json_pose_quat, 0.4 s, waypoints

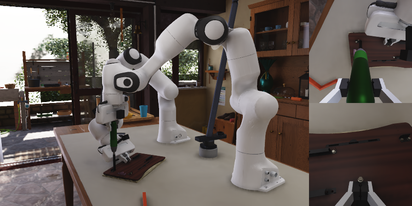R 452 -56 30, -42 73 -55, 87 50 0, 2. L 537 14 219, 1 -2 -100, -79 -61 1, 33. Camera 863 1145 487, -42 -90 -14, -90 43 -1
{"right": {"position": [0.452, -0.056, 0.030], "rotation": [0.411, -0.440, -0.762, -0.239], "gripper": 0.002}, "left": {"position": [0.537, 0.014, 0.219], "rotation": [0.009, 0.897, -0.442, 0.010], "gripper": 0.033}}

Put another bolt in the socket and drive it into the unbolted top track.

{"right": {"position": [0.452, -0.056, 0.026], "rotation": [0.410, -0.442, -0.762, -0.239], "gripper": 0.000}, "left": {"position": [0.537, 0.014, 0.245], "rotation": [0.010, 0.897, -0.442, 0.010], "gripper": 0.000}}
